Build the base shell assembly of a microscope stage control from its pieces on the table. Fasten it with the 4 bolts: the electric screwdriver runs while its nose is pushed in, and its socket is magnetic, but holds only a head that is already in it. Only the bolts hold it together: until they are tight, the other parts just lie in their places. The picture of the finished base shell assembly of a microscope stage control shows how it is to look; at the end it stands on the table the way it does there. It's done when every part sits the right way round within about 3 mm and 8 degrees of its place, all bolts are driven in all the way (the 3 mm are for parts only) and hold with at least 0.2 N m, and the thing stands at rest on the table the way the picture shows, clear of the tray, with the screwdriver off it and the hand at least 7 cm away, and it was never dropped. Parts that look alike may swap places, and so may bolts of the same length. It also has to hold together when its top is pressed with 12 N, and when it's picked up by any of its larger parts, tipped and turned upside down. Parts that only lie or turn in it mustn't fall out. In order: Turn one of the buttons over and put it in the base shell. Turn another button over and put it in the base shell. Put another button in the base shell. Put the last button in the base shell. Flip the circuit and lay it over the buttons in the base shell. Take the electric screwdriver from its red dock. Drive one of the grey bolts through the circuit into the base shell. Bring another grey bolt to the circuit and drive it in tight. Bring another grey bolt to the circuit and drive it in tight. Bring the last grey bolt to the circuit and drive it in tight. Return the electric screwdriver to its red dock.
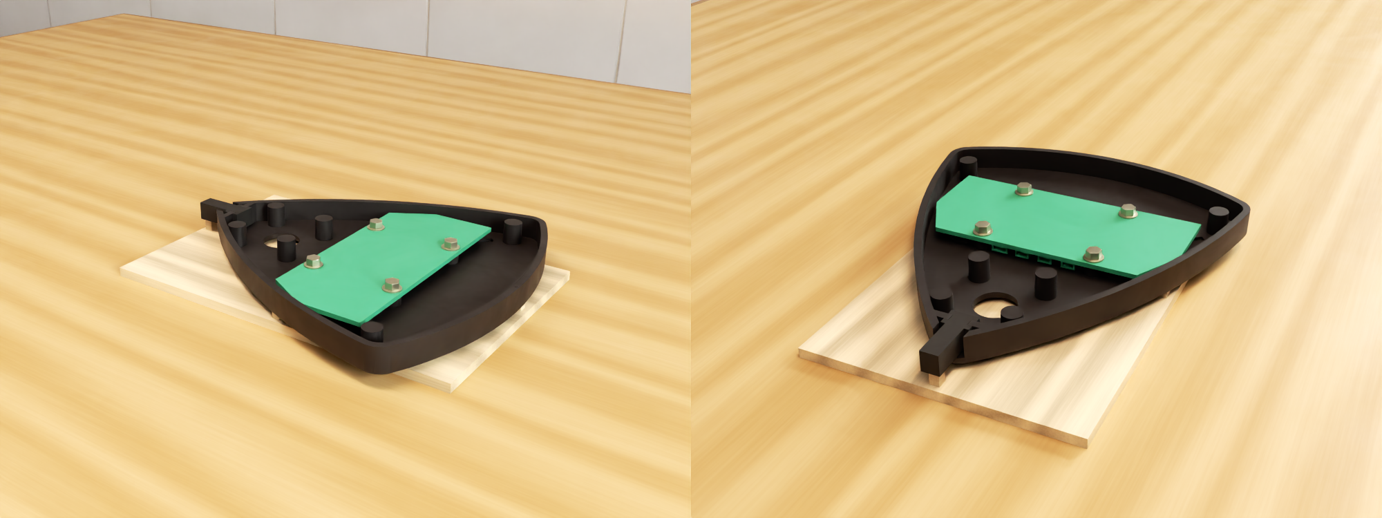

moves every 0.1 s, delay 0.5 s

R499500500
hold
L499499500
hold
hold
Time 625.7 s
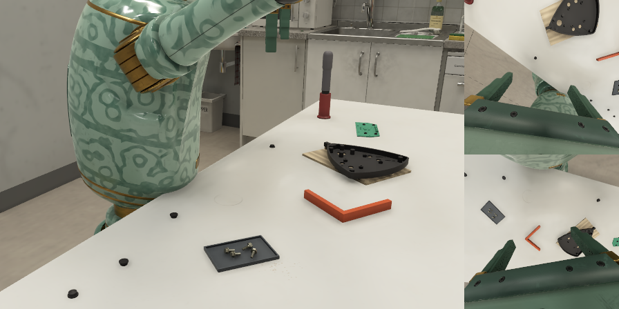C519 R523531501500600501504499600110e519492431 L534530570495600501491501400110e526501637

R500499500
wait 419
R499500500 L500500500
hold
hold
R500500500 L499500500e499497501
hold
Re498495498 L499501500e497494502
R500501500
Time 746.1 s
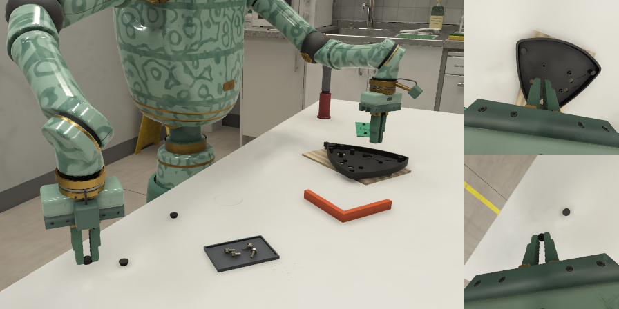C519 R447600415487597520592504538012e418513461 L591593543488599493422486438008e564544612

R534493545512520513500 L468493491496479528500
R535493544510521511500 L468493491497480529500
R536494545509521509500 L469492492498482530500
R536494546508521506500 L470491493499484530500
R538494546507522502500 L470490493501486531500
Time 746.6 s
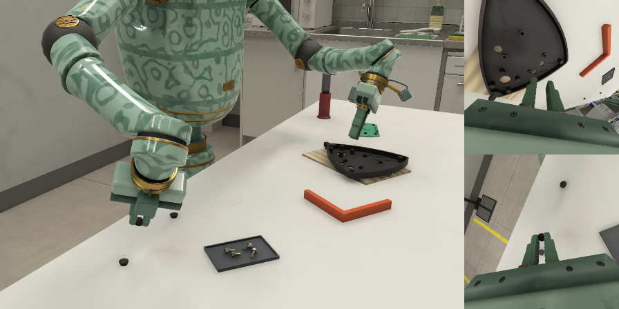C519 R463597440471579554596527512012e433523459 L573589538455583467470451418022e559551618

R539493544506523499500 L469489493502487532504
R538492543505523496500e483502505 L469489493503489533500
R538491544505523492500 L470489493503492534497
R537491544506522488500 L472489492503494533500e481510495
R537491543506522485500 L472491492504496531500
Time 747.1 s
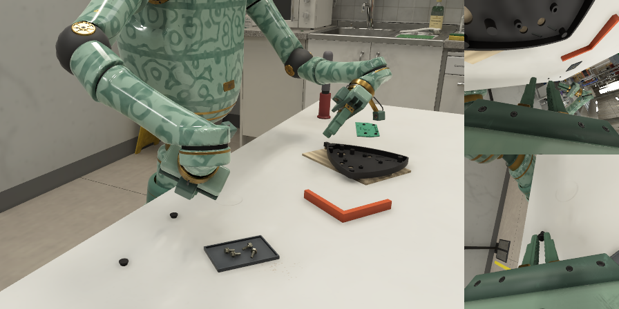C519 R482594464486566574589541481012e435524460 L557584533432550447528450418022e552558622

R536491542507521483500 L474492491503497525507
R537491542507519480500 L477494490502498517500
R538490542508518477500 L482497490501499510500
R537488541509516474500 L488499492
R534487540509514473500 L494499496
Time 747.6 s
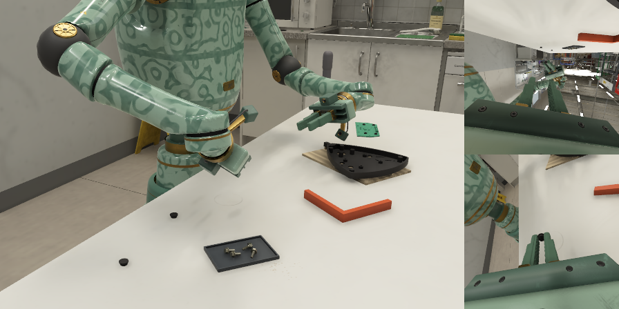C519 R502589489527557578581531450012e425525463 L542578529422508438561486422026e542563622

R532487540509512473500
R526489533508509478500e501548551 L499500500
R518492523506507484500e503537546
R510496513503504490500
hold
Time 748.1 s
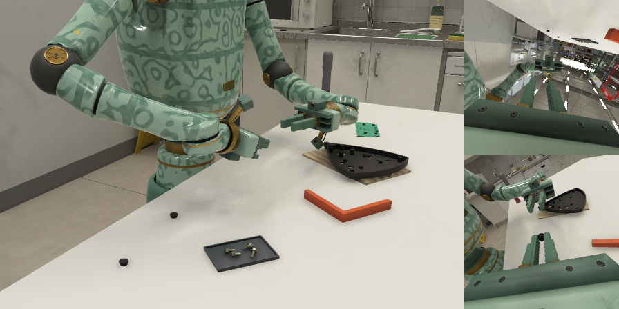C519 R521584509564528571572511431012e419535471 L534577524423495436564498423023e537565619

hold
R500499500
hold
hold
R500500500
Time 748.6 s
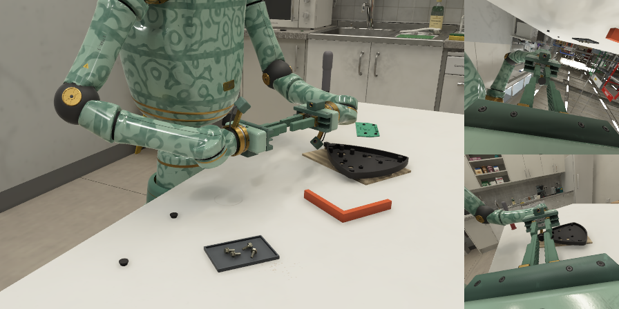C519 R532580522577499564564497423012e420556493 L533577524423495436564498423023e536565619

hold
L498499499
L497499497
L496499496
L496499497
L496499498
L497500498
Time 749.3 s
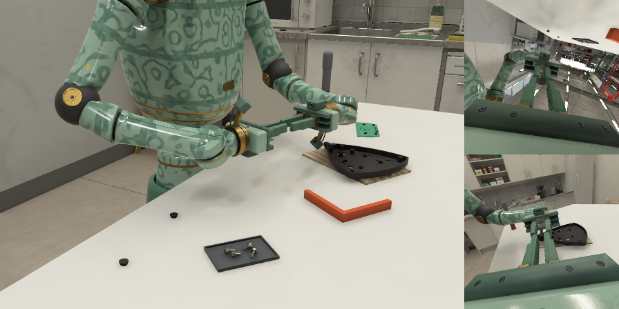C519 R532580522577499564564497423012e420556493 L533577524423495436564498423023e536565619

L497500498
L498499498
L498499499
L497500498
L500500501
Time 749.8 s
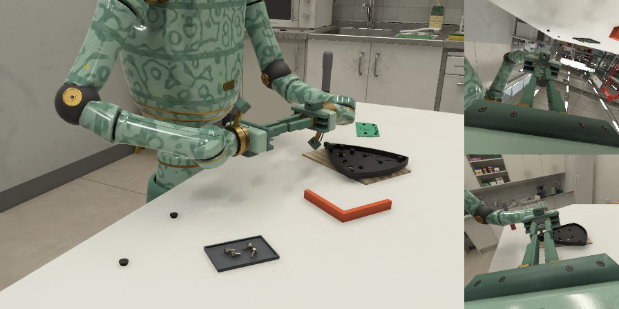C519 R532580522577499564564497423012e420556493 L531576522423495436564498423023e535565618

hold
hold
hold
hold
hold
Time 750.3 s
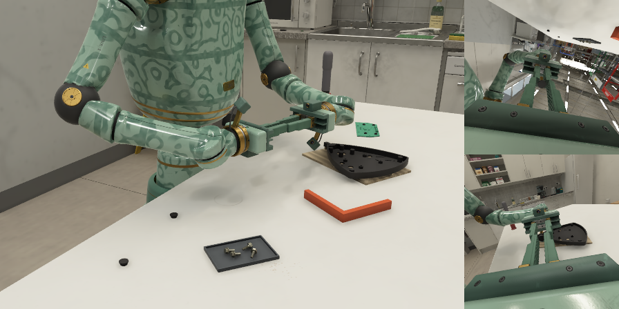C519 R532580522577499564564497423012e420556493 L531576522423496436564498423023e535565618

L500499500500500500477
hold
hold
L499500500
hold
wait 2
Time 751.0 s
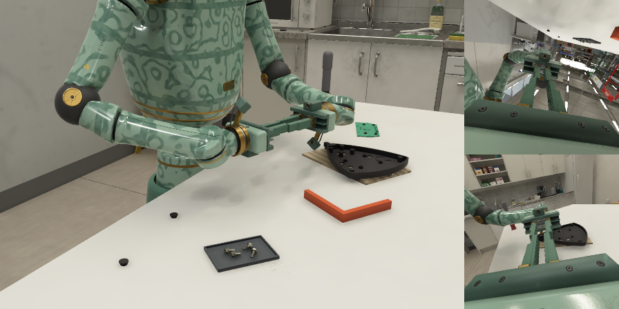C519 R532580522577499564564497423012e420556493 L531576522423496436564498423015e535565618

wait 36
R500499500500500500515
R500499500500500500513
hold
hold
R499500500
R496500497 L503500503501500498500
R492501492e494498503 L508501506502500496500
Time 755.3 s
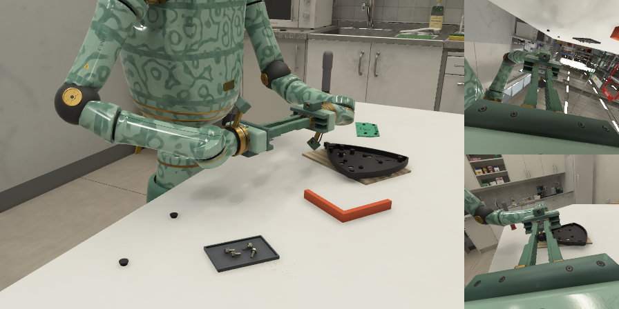C519 R532580522577499564564497423025e420556493 L531577522423496436564498423015e535565618

R484501485497500500503 L516503510504500490500
R477502478493499501490e482487494 L523505512507500484500
R472505471486498502500 L529508513510500478500
R470508465479498503492 L532510512512500474500
R469509462475497503500 L533511512512501473500
R469509461473495503509 L535512513513502473500
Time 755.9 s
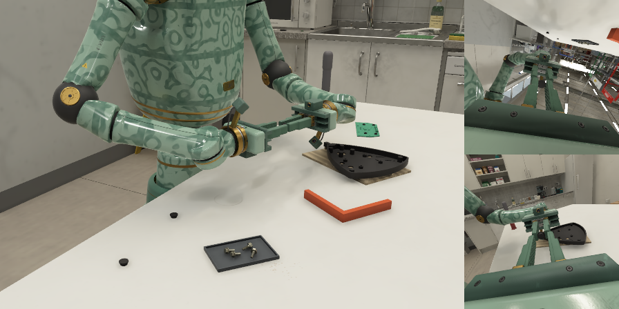C519 R529580519577499564564497423026e417554493 L533577524423501436564497423015e538564620

R469510460472494504500e486467481 L536512515514503473500e523485502
R469511459473492505509 L535511515514504473500
R469510458474491505500 L535511516515504474500
R469510457473490506504 L536510517515504474500
R468509457474488506500 L535509518516505475500
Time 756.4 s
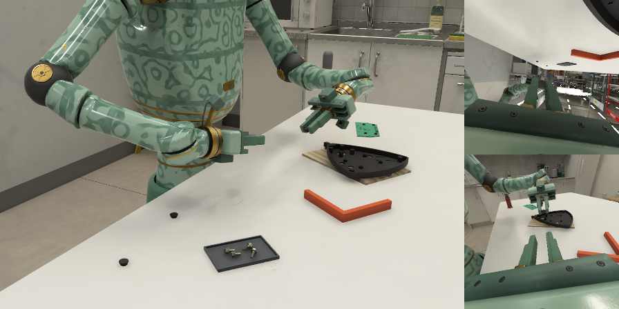C519 R513584501574525562567474431029e406539483 L549582530433546441559484421015e552558626

R467509456475487507500 L534508518516506476500
R467508456476486508500 L536508518517506476500
R467507456476485509500 L537508518518506476500
R466507457478484509500 L534508516517506478500e504492486
R465508458479483510505 L529509514515505481500
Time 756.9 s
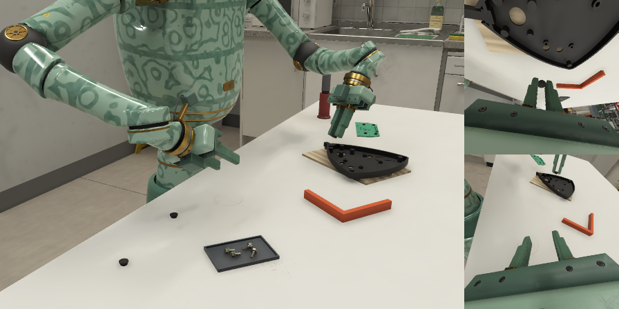C519 R496589477561561551580453462042e401522475 L568589538464586464544481412015e563549625

R465507458479483511500 L519513510511503487500
R465506457480482512497 L511517506507502493500
R465506457482482514500 L504516502503501497500
R467507457483482514500 L501512500
R471510463486484512500 L500507500
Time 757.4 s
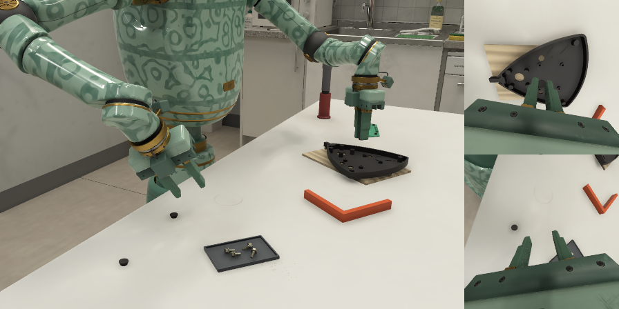C519 R478593453538587533591458506045e401513472 L587594547502600496528495404015e567544619

R478513472489488510500
R488518483493493506500
R495521493497497503500
R498518497
R499512499499500500500
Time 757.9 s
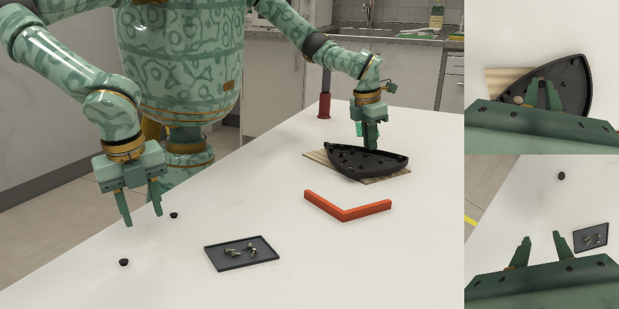C519 R460597431509599509588487546044e404509469 L592602549512599505525501403015e565544617

R500506500
hold
hold
hold
hold
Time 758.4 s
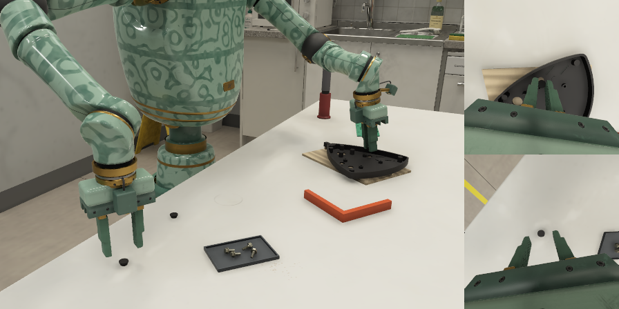C519 R455606424501600502584498554044e410507464 L592602549512599504525501403015e565545617

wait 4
L500500501
L499503501
L499505500
L499506500
L500505500
L500504500
L500503500
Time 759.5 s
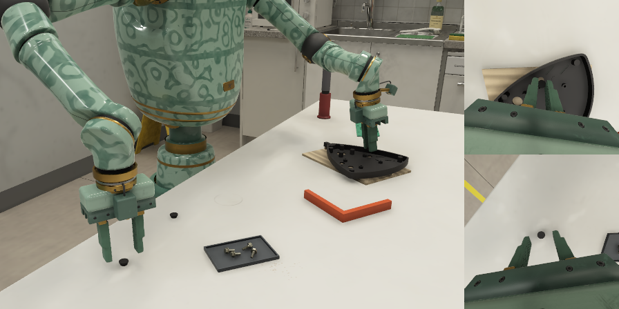C519 R455608424501600502584498554044e410508464 L592602549512599504525501403015e565545617

L500503501
L501502501
L502502501
L502501501
L501502501
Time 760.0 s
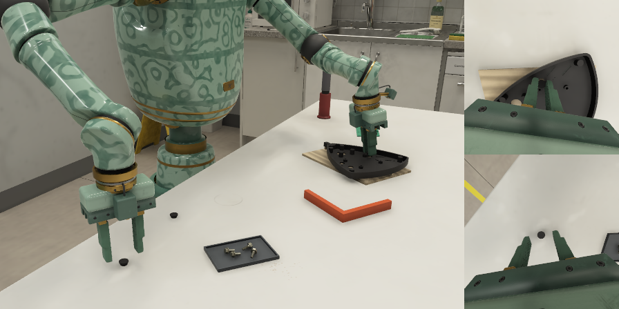C519 R455608424501600502584498554044e410508464 L592605549512599504525501403015e564545616

L500499500
hold
hold
hold
hold
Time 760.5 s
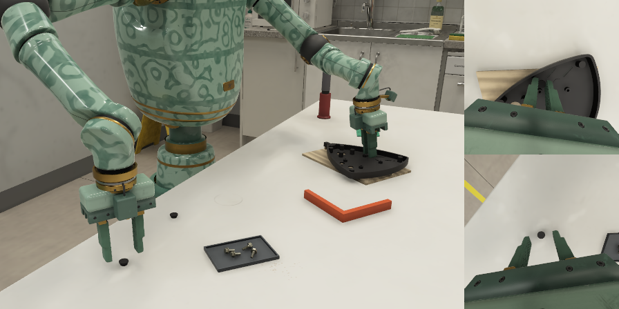C519 R455608424501600502584498554044e410508464 L592607550512599504525501403015e564546616

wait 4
L499500500499501500500
L498500500
L498500500499500503500
L499500499498499506500
L500501499498500508500
L500501499498500508500
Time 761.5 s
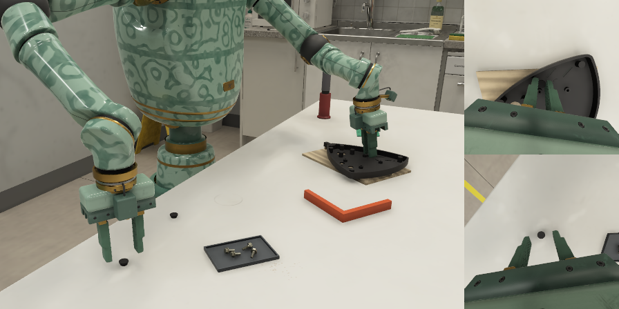C519 R455608424501600502584498554044e410508464 L592606550512599504525501403015e564546617

L500500499498500506500
L500500500498500503500
hold
hold
hold
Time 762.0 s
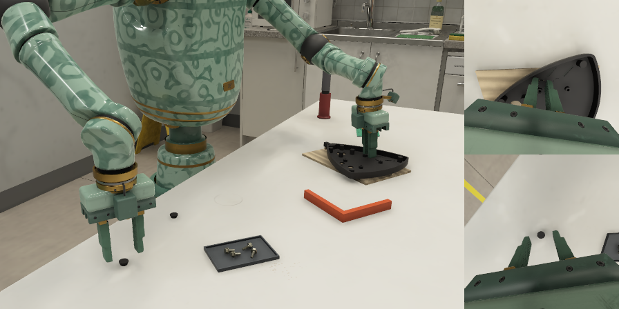C519 R455607424501600502584498554044e410508464 L592607550503600501525501403015e565545616

hold
hold
hold
hold
hold
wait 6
